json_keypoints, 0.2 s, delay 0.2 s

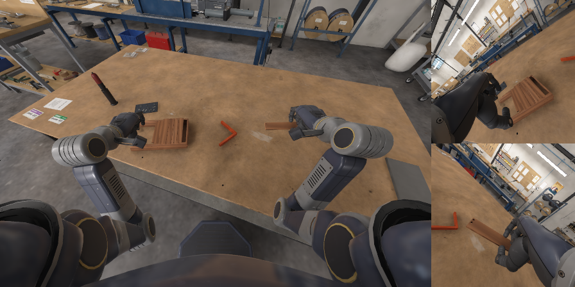R 450 -272 282, 34 0 -94, 94 0 34, 11, tips 17 29 106, 18 65 107, 6 45 62, -10 43 56, -21 42 51. L 449 268 255, 34 0 -94, -94 0 -34, 27, tips 16 -18 106, 16 -76 107, 6 -44 74, -10 -40 66, -21 -39 60. Base. Head 0 55. Camera 106 -2 669, 57 0 -82, 0 -100 0
{"right": {"points": [410.0, -272.2, 394.6, 435.9, -272.0, 276.4, 465.1, -272.1, 286.8], "thumb": [17.2, 29.3, 106.4], "index": [17.9, 65.5, 107.3], "middle": [6.3, 45.1, 62.4], "ring": [-9.8, 42.8, 55.8], "little": [-21.4, 41.9, 51.1]}, "left": {"points": [408.0, 267.6, 367.6, 427.4, 267.9, 246.9, 471.3, 267.9, 263.0], "thumb": [16.4, -18.1, 106.2], "index": [16.2, -75.8, 107.4], "middle": [6.4, -43.9, 73.8], "ring": [-10.3, -40.0, 65.7], "little": [-20.8, -38.8, 59.8]}, "base": [0.0, 0.0, 0.000], "head": [-0.001, 0.958]}

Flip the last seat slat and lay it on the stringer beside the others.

{"right": {"points": [408.4, -271.0, 395.5, 439.7, -271.1, 279.2, 458.5, -271.1, 286.0], "thumb": [18.2, 41.0, 100.6], "index": [19.2, 54.7, 102.3], "ring": [-9.9, 42.9, 55.4], "little": [-21.1, 41.9, 51.2]}, "left": {"points": [406.6, 268.8, 367.8, 425.9, 268.9, 247.1, 470.1, 269.0, 263.3], "thumb": [16.2, -18.3, 106.7], "index": [15.6, -75.7, 107.4], "middle": [6.4, -43.9, 73.9], "ring": [-10.3, -40.0, 65.6], "little": [-20.6, -38.8, 59.8]}, "base": [-12.5, 43.9, -0.161]}
